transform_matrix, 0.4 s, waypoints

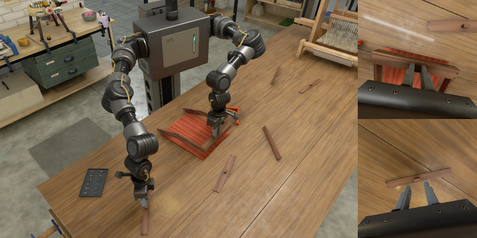R 638 -481 72, 0 0 -100, -87 50 0, 34. L 504 -34 90, 0 0 -100, 34 -94 0, 17. Base. Camera 1226 -648 1008, -65 37 -66, 51 86 -3
right matrix: -0.500 -0.866 0.002 0.638 -0.866 0.500 0.001 -0.481 -0.002 -0.002 -1.000 0.072; gripper: 0.034
left matrix: 0.942 0.335 0.000 0.504 0.335 -0.942 0.002 -0.034 0.000 -0.002 -1.000 0.090; gripper: 0.017
base: 0.000 0.000 0.000

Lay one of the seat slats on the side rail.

right matrix: -0.499 -0.867 -0.001 0.638 -0.867 0.499 0.002 -0.481 -0.001 0.002 -1.000 0.073
left matrix: 0.945 0.327 0.001 0.504 0.327 -0.945 0.001 -0.034 0.001 -0.001 -1.000 0.090; gripper: 0.030
